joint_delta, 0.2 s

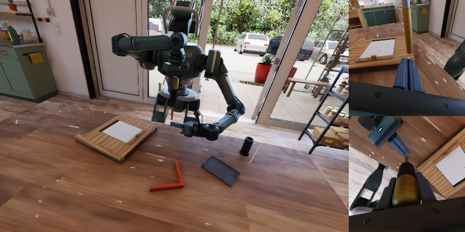R joints 106 6 -83 85 -74 100 37, 407 47 292, -1 -1 -100, 70 -71 0, 36. L joints 35 35 -45 83 -52 78 -106, 419 60 102, -29 -94 -16, -89 33 -31, 2. Torso joints 339. Base. Camera 1106 177 563, -85 -14 -51, -21 97 8

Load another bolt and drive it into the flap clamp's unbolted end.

R501498500497500501498465 L500500500500500500500498
